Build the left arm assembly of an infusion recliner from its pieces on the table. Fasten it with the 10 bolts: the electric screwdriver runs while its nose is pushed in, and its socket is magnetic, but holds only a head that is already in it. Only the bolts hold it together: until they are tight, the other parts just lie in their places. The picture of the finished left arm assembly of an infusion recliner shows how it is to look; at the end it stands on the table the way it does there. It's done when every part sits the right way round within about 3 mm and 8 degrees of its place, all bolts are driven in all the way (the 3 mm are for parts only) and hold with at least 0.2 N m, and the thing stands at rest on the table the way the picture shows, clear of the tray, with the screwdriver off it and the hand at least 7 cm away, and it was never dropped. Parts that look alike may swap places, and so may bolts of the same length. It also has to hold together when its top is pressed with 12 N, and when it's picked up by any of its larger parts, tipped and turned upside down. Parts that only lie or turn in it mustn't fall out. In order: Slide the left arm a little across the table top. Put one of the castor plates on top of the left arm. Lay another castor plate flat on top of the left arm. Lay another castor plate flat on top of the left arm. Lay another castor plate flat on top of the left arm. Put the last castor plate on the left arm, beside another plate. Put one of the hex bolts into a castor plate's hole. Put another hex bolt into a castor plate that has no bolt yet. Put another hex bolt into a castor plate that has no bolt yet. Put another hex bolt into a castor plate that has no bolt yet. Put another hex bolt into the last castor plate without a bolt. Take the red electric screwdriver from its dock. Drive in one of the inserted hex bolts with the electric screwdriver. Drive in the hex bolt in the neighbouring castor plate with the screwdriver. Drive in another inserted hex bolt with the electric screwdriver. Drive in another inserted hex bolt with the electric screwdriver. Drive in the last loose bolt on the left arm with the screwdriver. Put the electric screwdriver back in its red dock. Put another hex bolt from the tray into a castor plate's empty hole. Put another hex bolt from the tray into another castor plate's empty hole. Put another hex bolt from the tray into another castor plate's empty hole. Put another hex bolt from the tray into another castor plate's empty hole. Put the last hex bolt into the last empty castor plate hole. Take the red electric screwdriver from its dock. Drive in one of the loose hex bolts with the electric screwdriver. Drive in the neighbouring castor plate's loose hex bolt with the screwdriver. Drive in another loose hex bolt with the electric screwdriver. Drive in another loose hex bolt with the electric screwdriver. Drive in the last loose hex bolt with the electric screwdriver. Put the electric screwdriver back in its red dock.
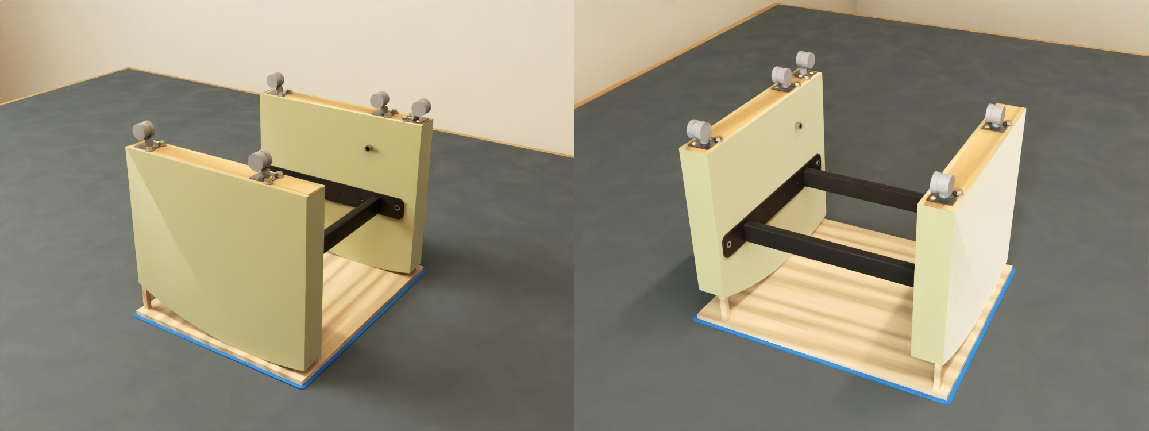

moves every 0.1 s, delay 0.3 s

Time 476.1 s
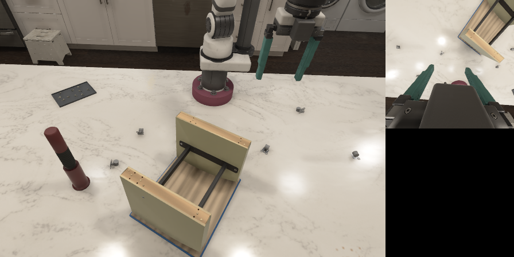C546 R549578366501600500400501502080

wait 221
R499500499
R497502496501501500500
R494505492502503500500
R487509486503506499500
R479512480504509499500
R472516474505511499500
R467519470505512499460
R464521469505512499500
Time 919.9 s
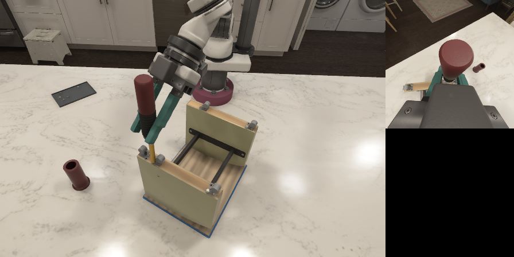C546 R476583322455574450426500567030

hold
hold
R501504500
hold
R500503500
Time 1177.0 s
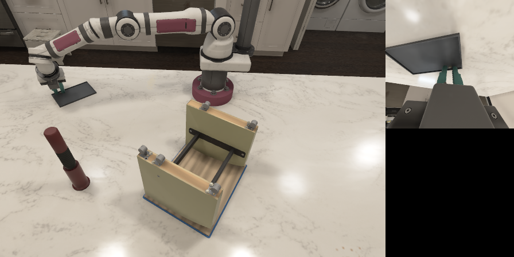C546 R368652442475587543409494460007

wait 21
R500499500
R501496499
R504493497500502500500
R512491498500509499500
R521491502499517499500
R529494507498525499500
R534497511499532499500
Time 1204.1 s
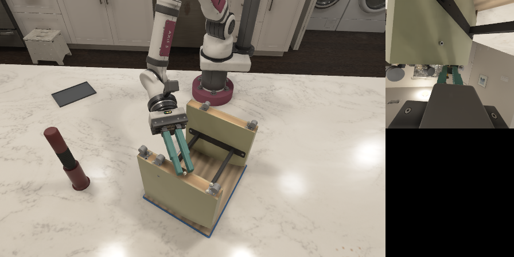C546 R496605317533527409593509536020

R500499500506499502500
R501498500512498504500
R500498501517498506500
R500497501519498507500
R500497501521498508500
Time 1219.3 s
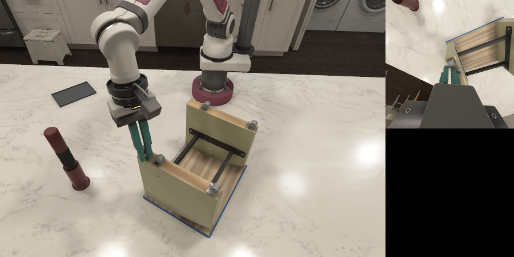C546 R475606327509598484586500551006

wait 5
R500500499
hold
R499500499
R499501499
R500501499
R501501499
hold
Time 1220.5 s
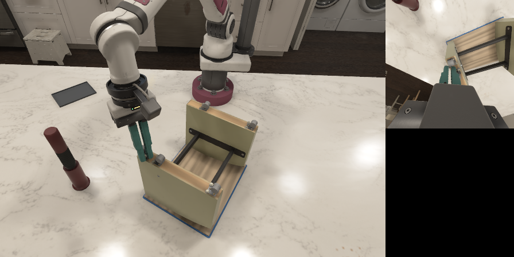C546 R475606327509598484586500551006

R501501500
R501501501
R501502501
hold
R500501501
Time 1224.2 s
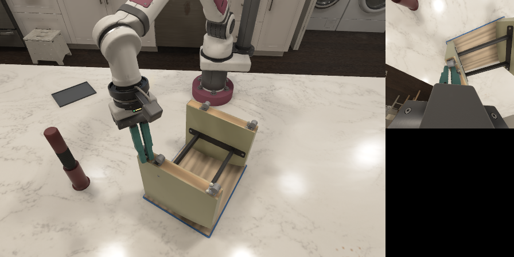C546 R475607327509598484586501551006

hold
hold
R500501500
hold
hold
hold
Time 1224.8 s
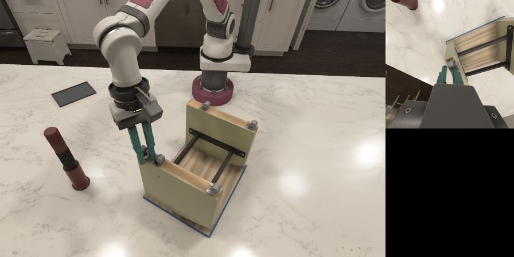C546 R475608327509598484586500551014

hold
hold
hold
hold
hold
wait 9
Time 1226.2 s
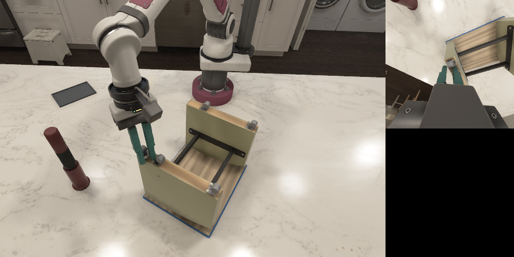C546 R475608327510598484586500551014

hold
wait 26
R500495500
R500489500
R497481501501499503500
R493475503502497507500
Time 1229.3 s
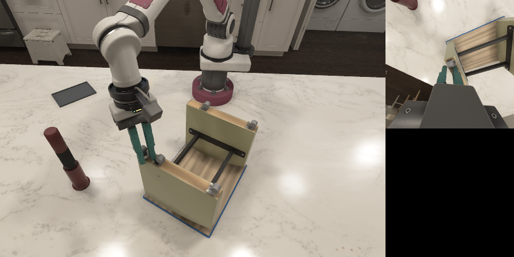C546 R475608327510598484586500551014

R482482507503491515500
R471495512505485524540
R467504514507480528540
R467507514509478527540
R468508513509476526529
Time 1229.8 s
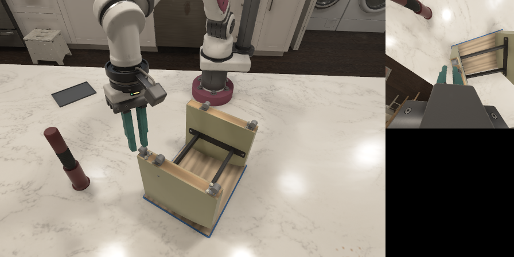C546 R469599329495599487580512559014

R469508512509474524500
R469508511510473522500
R470508511511472520500
R471508511511470518500
R472508511511469516500
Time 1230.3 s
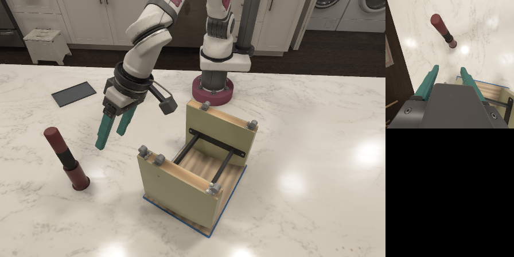C546 R452602336455589490537528589056

R473510510511469514500
R473512508512470512500
R474517505510475509500
R477521501507482505500
R483519498504490502500
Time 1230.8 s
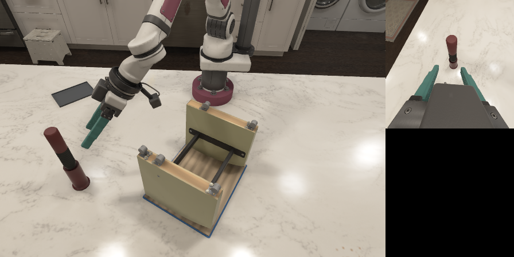C546 R437607342439576476476512597056

R489514496501496501500
R495507497
R499503498
hold
R500500500
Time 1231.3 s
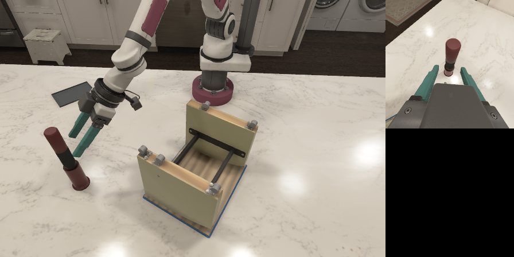C546 R427615342441574469454501589056

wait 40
R499501499
R497503498
R494506497
R490510494
R486515492
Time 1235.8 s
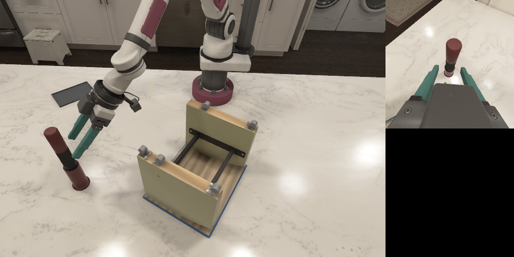C546 R427616341441574469454501589056

R484518492
R485518493
R488514495
R492509497
R494506498
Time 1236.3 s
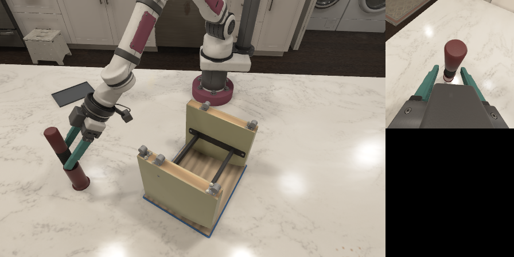C546 R421623338441574469455501589056

R496504498
hold
hold
hold
R500500500500500500460
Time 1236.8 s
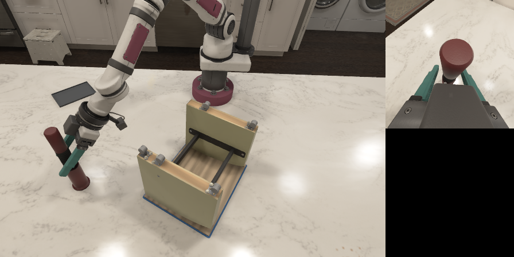C546 R417628337441574469454501589056

R500500500500500500460
R500500500500500500460
R500500500500500500463
hold
hold
hold
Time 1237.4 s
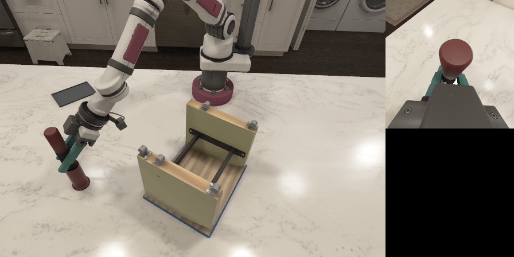C546 R417628337441574469454501589030

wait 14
R500499499
R500494500
R500486500
R499475501
R499467500
R500460499
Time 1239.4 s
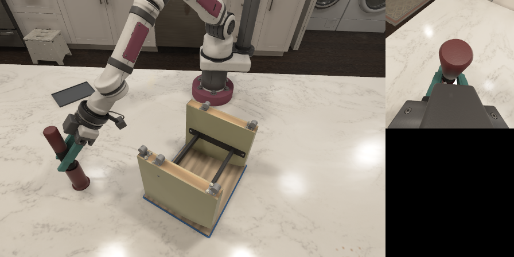C546 R417626337441574469454501589030

R501455499
R507455498500499500500
R514457497500498500500
R524463495500495500500
R533470494500493500500
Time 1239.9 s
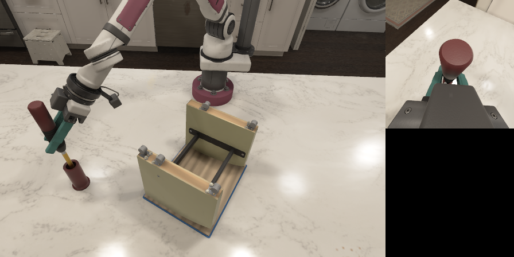C546 R417607337441574469454501589030

R538475493500493500500
R540477492500492500500
R542477491500492500500
R543478491500492500500
R543478491500492500500
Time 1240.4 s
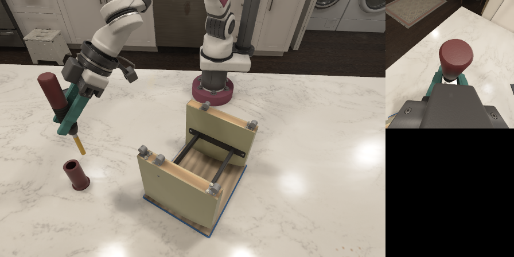C546 R433590334444574463445501584030

R543477491500491500500
R544478491500491499500
R543480491500492499500
R538489492500493500500
R531499493500493500500
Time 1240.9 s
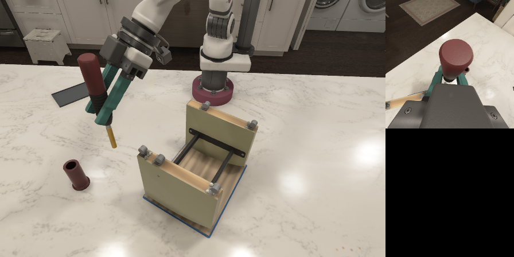C546 R456577329450573454433501575030

R519506496
R508509498
R502507499
hold
R501500500
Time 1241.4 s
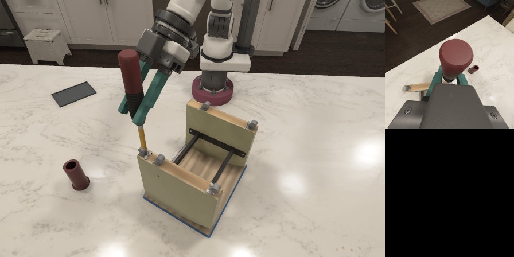C546 R471575325455573450426501567030

hold
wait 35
R500501500
R500503500
R499506499
R499508499
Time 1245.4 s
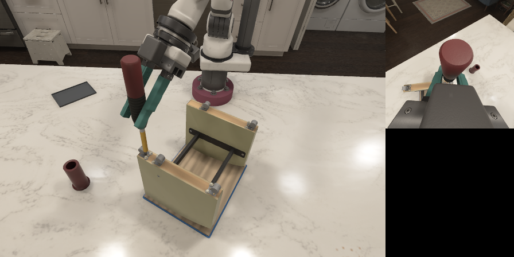C546 R471577325455574450426501567030

R500507500
R500505500
R500503500
R500502500
hold
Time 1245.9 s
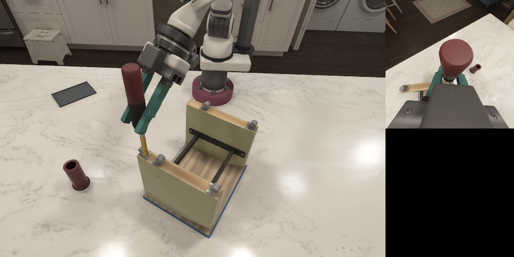C546 R471580325455574450426501567030

R500501501
R500501500
R500501500
R500501500
hold
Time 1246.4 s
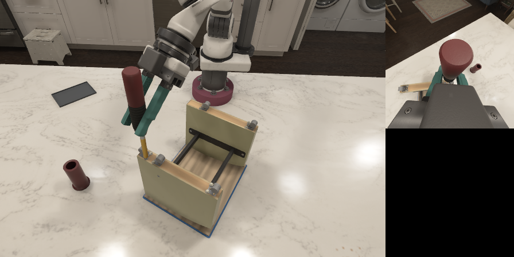C546 R471582325455574450426501567030

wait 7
R500502501
R500502502
R499502501
hold
R498502500
R498501499
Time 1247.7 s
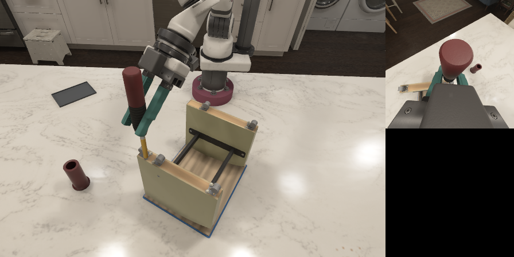C546 R471582325455573449426501567030

R498501498
R498502498
hold
R500501499
R501501499
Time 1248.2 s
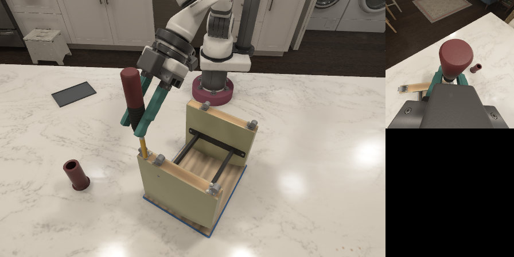C546 R471582325455574450426501567030

R502501499
hold
R502501500
hold
R501501501
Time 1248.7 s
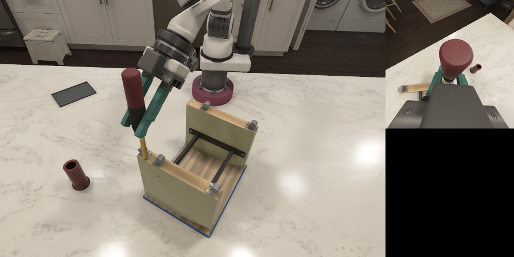C546 R471582324454574450426500567030

R499502500
hold
hold
hold
hold
